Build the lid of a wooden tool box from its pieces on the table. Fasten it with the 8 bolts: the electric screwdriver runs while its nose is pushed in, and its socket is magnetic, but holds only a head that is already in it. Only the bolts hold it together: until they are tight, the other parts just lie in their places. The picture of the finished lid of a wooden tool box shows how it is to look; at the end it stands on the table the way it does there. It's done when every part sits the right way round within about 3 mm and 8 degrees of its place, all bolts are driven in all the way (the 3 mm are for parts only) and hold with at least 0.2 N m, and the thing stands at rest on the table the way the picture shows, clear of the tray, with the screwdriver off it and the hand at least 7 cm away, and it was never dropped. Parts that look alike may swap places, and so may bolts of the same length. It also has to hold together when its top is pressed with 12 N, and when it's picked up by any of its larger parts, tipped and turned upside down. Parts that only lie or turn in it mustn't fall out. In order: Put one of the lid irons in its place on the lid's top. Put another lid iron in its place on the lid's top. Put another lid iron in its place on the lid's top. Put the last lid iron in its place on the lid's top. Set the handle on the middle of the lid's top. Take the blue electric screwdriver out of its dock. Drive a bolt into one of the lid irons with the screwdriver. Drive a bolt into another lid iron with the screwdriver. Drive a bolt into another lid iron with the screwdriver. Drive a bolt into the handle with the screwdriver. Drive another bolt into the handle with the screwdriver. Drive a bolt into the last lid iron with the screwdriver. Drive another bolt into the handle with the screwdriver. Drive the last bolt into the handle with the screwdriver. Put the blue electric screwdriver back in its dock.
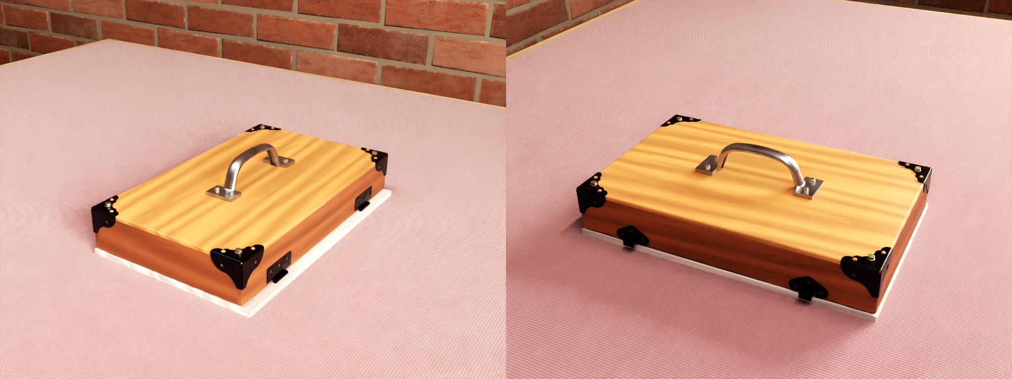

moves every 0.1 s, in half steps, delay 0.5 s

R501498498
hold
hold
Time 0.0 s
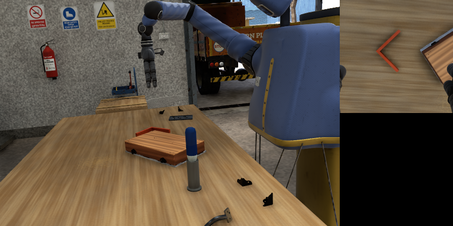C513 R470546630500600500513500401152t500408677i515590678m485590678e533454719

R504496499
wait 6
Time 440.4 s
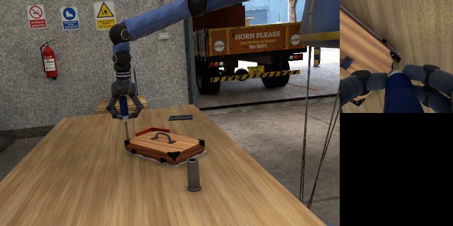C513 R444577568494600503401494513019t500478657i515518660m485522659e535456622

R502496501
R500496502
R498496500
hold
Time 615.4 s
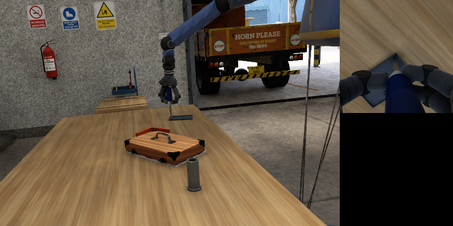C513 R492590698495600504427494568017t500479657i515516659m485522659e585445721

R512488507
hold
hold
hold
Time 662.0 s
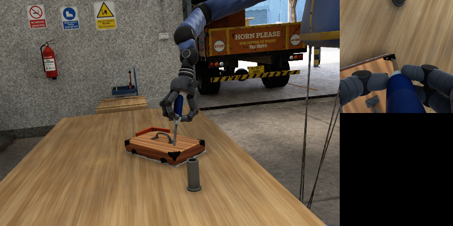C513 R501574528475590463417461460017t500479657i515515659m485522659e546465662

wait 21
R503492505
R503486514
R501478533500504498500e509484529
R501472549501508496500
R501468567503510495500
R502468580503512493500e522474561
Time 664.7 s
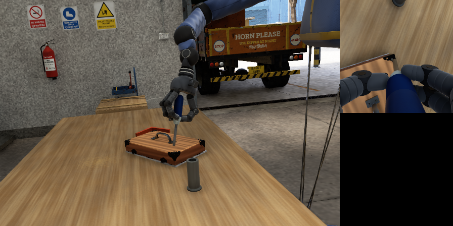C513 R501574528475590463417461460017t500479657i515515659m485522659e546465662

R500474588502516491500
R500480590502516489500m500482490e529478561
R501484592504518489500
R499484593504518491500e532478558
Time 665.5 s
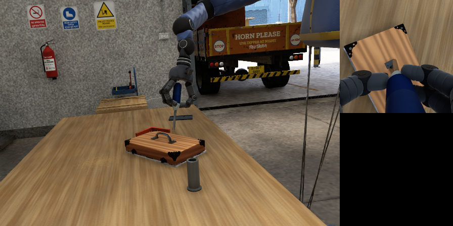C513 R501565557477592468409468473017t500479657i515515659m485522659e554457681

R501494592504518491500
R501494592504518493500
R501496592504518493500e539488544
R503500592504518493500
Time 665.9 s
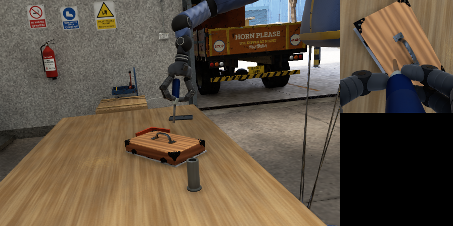C513 R501563577479594473404474485017t500479657i515515659m485522659e561453694

R500498590504520493500e535488537
R500500590504520493500
R500498590504518493500
R503500592504518493500e534490533
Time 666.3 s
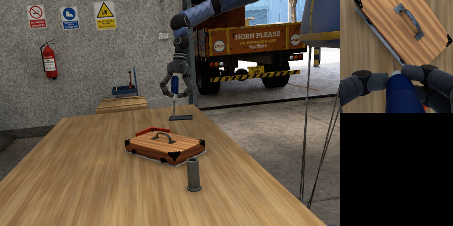C513 R501563598481596477402480498017t500479657i515515659m485522659e570450705

R501502594504518493500
R501502592505518495500
R500502590505520495500e531494526
R501502592505520495500
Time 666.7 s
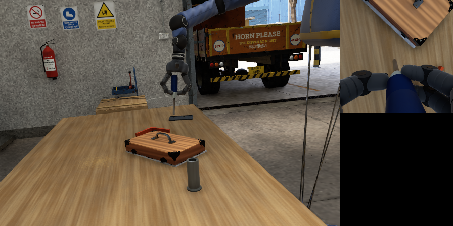C513 R500564619483597482402485512017t500479657i515515659m485522659e578448714

R500504590505518495500
R500506590505518495500e524496517
R500506590505520495500
R501506594507520496500
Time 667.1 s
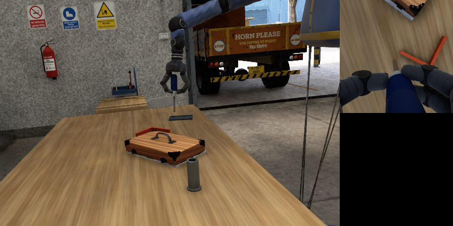C513 R501565639486598487404490525017t500479657i515515659m485522659e586447721

R503510592507518496500e520500514
R500508590505518497500
R500510590505520497500
R500514590507520496500e512504506
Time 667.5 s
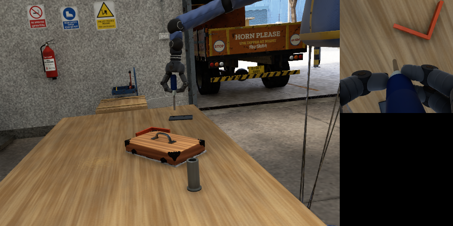C513 R500567660489599491408493538017t500479657i515515659m485522659e592445726

R500518590507520496500
R502518588506518499500
R503524583506518499500e504512501
R504524577506516499500
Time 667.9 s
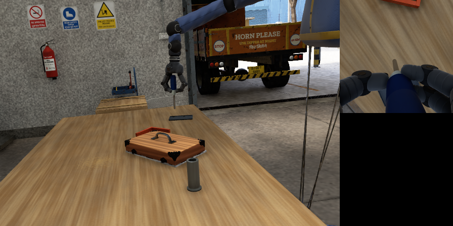C513 R500570681491599496414494551017t500479657i515515659m485522659e597445729

R502524563506512499500
R503522549504508499500
R503514530
R502508518
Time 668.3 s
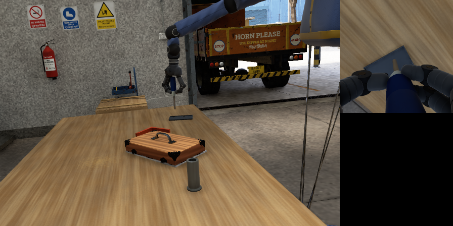C513 R500576700493600500422494563017t500479657i515515659m485522659e600446731

R501500506502500501500
R502496500
hold
hold
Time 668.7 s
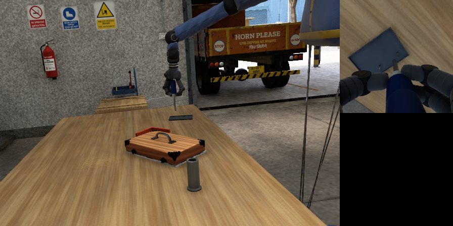C513 R500582714495600503427494569017t500479657i515515659m485522659e601449731

hold
hold
hold
hold
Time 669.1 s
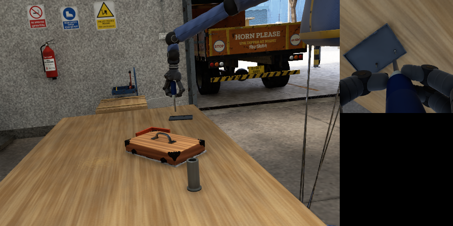C513 R500583715494600504427493569017t500479657i515515659m485522659e601449731

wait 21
R499500494
R494506491
R487512487
R484518483e471514480
R488518482
R491512488
R498504492
R503502495
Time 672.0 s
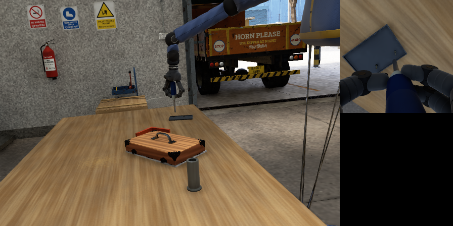C513 R499584715494600504427493568017t500479657i515515659m485522659e600450730

R503500497
R501498498
R500496492
R499496486
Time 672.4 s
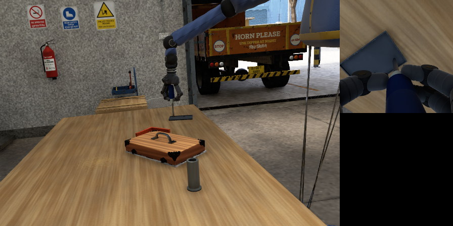C513 R496589712495600504428493569017t500479657i515515659m485522659e596452727

R495496481
R495496477
R497496480
R499494486
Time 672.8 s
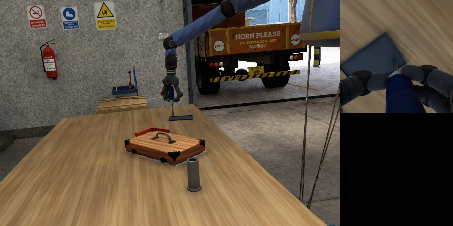C513 R496590712494600504428493569017t500479657i515515659m485522659e596453727

R501492494
R501488498
R508484506
R513482513
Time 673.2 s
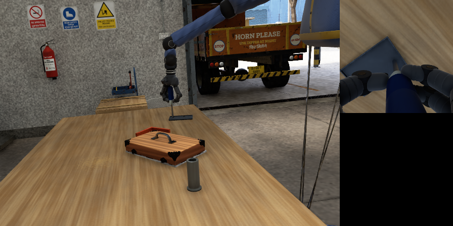C513 R495590708494600504427493568017t500479657i515515659m485522659e594454726

R519484518
R516488515e508494506
R510492508
hold
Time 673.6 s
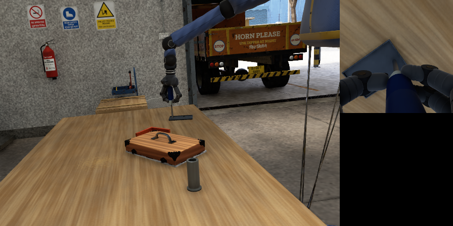C513 R495590707495600504427493568017t500479657i515515659m485522659e594454726

R502494500
hold
hold
hold
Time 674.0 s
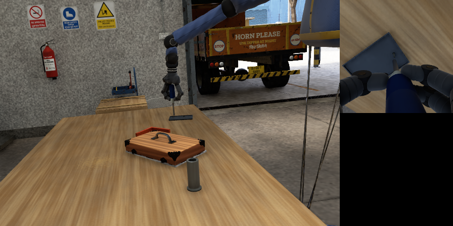C513 R498588711494600504427493568017t500479657i515515659m485522659e597452728

hold
hold
hold
hold
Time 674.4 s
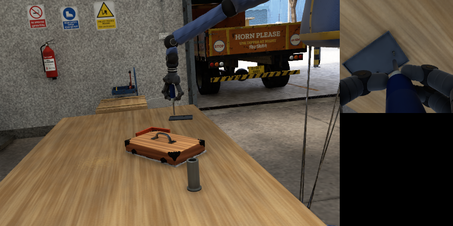C513 R498588711494600504427493568017t500479657i515515659m485522659e597452728

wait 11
R492494494
R484496491
R477500489
R479504488
R488506491
R499506494
R506502492
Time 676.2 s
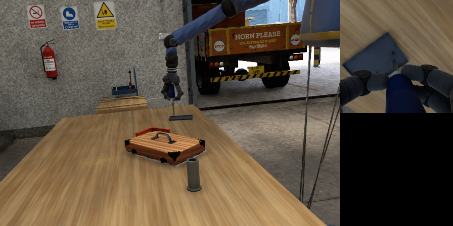C513 R496588711494600504427493569017t500479657i515515659m485522659e597452728

R509498488
R513496487
R513496487
R514496491
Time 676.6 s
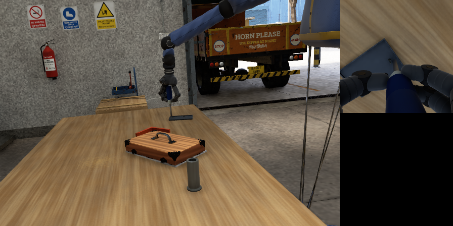C513 R493590709495600504428493569017t500479657i515515659m485522659e593453725

R517494492
R518494496
R516494498
R517494502e505498503
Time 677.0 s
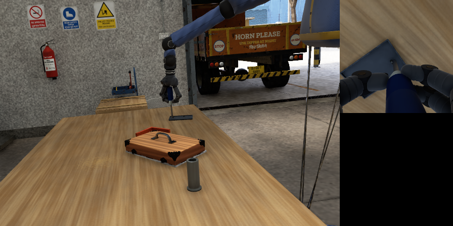C513 R495591707494600504427493568017t500479657i515515659m485522659e593454725

R515494503
R513494505
R514496509
R511494512
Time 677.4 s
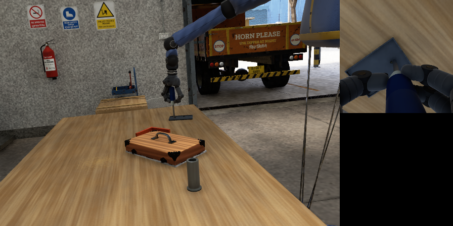C513 R498591706494600504428493569017t500479657i515515659m485522659e596454727

R509494512
R505494511
R503494512
R502494510
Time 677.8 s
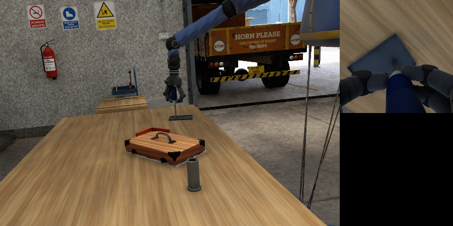C513 R500591708494600504427493568017t500479657i515515659m485522659e598453728

R502494508t500512495
R501490504
R502484501
R505480503
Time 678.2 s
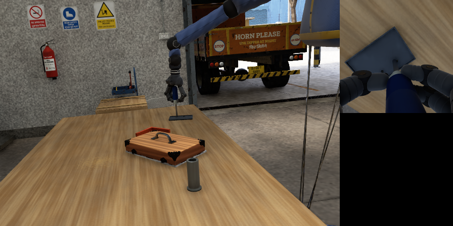C513 R502591711494600504427493568017t500479657i515515659m485522659e600453730

R506480509
R506482515
R504486516
R502492510
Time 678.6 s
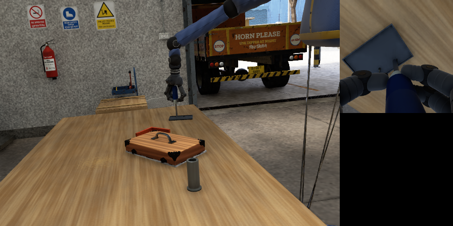C513 R502590713494600504427493569017t500479657i515515659m485522659e600453730

hold
hold
hold
hold
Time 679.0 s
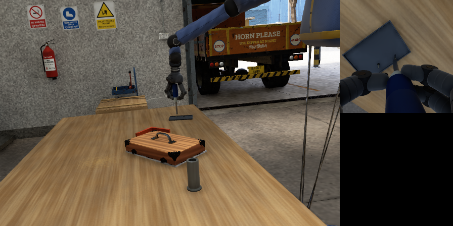C513 R502587716494600504427493568017t500479657i515515659m485522659e602452731

hold
hold
hold
hold
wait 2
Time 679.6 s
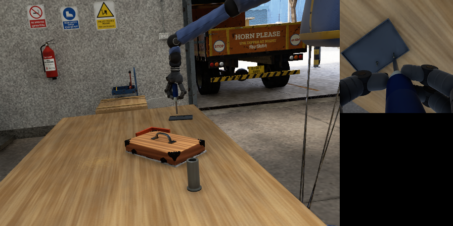C513 R502587717494600504427493569017t500479657i515515659m485522659e602451732

hold
hold
hold
hold
Rt500512494
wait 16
R501494496
R500498492
R497502488e486504491
R497506488
R500504492
R501502498
R502500500
R501498498
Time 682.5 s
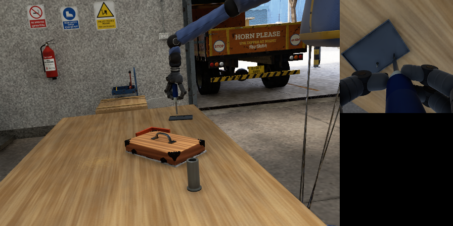C513 R502588716494600504427493569017t500479657i515515659m485522659e602452731

R501496494
R495494487
R492494481
R491494478
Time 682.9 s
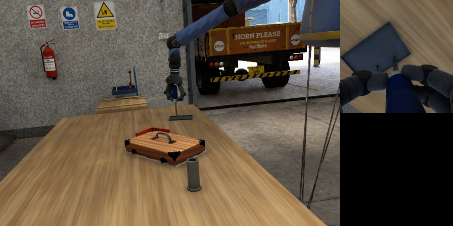C513 R501590715494600504427493569017t500479657i515515659m485522659e601452730

R491496478
R491494478
R491494478
R489496478
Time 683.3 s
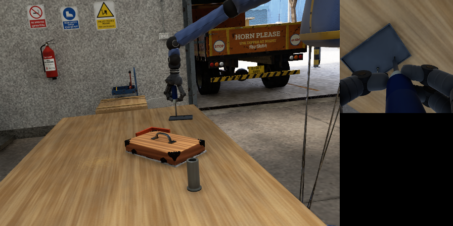C513 R501590713494600504427493569017t500479657i515515659m485522659e600453730

R489496478
R488494476e478502485
R488494476
R488496476
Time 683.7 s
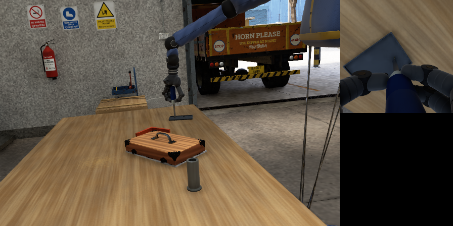C513 R498590709494600504427493568017t500479657i515515659m485522659e597453728

R491496478
R491494478
R491494478
R491494479
